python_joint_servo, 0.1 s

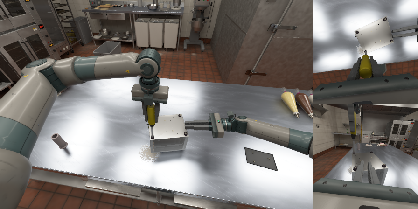R joints 64 45 -97 84 -7 45 -111, 597 -80 178, -1 98 -20, 100 -1 -8, 15. L joints 86 30 -80 117 -90 98 87, 513 93 299, 0 -1 -100, 0 -100 1, 32. Torso joints 781. Camera 138 12 750, 71 11 -69, 15 -99 0
right.servo_j([1.122, 0.784, -1.696, 1.473, -0.123, 0.792, -1.945])
right.gripper.move(0.015)
left.servo_j([1.493, 0.525, -1.404, 2.046, -1.578, 1.709, 1.518])
left.gripper.move(0.032)
torso.move(0.781)

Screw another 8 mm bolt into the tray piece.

right.servo_j([1.247, 0.847, -1.861, 1.462, -0.121, 0.842, -1.647])
left.servo_j([1.530, 0.501, -1.383, 2.016, -1.535, 1.734, 1.517])
left.gripper.move(0.023)
